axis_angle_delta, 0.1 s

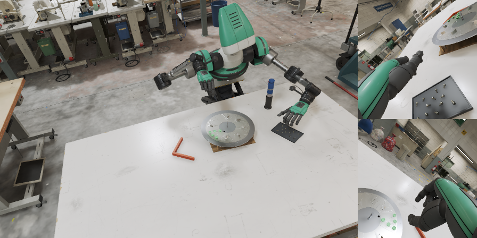R 531 -299 269, 42 0 -91, 91 0 42, 18, tips 15 23 125, 15 70 125, 6 43 74, -10 40 66, -21 39 59. L 720 78 70, 16 -34 -93, -41 83 -38, 0, tips 64 -95 80, 23 -81 105, 5 -84 111, -13 -78 106, -32 -69 91. Base. Camera 1565 -663 1064, -75 12 -66, 26 96 -13

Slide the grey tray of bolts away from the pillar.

right position: -0.1 0.0 0.0; gripper: 1.8; thumb: 0.0 -0.1 0.0; index: 0.0 0.0 0.0; middle: 0.0 0.0 -0.1; ring: 0.0 0.0 0.0; little: 0.0 0.0 0.0
left position: -0.1 -0.1 -2.0; rotation: 0.92 0.07 0.39 0.1; thumb: 0.0 0.0 0.0; index: 0.0 0.0 0.0; middle: 0.0 0.0 0.0; ring: 0.0 0.1 0.0; little: 0.0 0.0 0.0
base: 0.0 0.0 0.0
